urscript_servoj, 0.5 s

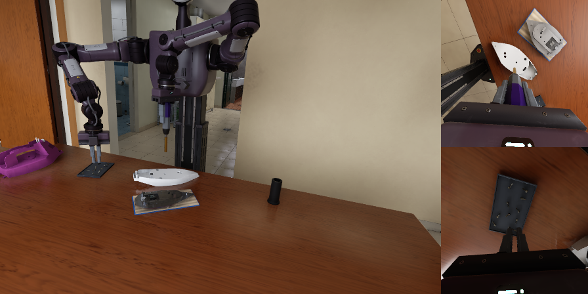R joints 78 53 -109 109 -65 -15 108, 392 -228 66, 0 0 -100, -58 82 0, 9. L joints 116 23 -107 131 -70 14 88, 313 50 262, 0 -1 -100, 95 -33 0, 29. Torso joints 773. Base. Camera 1191 495 493, -92 -22 -32, -26 96 8
servoj([1.3696, 0.9315, -1.8983, 1.8978, -1.1379, -0.2656, 1.8846]) # right
rq_move(234) # right
servoj([2.0298, 0.4080, -1.8603, 2.2873, -1.2153, 0.2445, 1.5324]) # left
rq_move(188) # left
set_torso([0.773])
set_base([0.000, 0.000, 0.0000])

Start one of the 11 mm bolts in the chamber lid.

servoj([1.3104, 0.8883, -1.9173, 1.8333, -1.0712, -0.2937, 2.0924]) # right
rq_move(233) # right
servoj([2.0370, 0.4106, -1.8526, 2.2894, -1.2192, 0.2559, 1.5341]) # left
rq_move(255) # left
set_torso([0.771])
set_base([0.000, 0.000, -0.0001])
